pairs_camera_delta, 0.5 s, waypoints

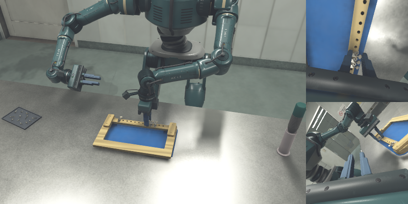R -247 -94 1268, 97 14 -20, -19 94 -27, 16. L -23 78 1215, 1 80 60, 24 -59 77, 24. Base. Camera 832, 0 -80 -61

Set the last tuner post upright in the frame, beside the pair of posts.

R: position x=+0 y=+0 z=+0 rotation rx=+0.0 ry=+0.0 rz=-0.1 | L: position x=+0 y=+2 z=+2 rotation rx=+0.1 ry=-0.7 rz=-0.3 grip=+15 | base forward=+0 left=+0 turn_left=+0.0
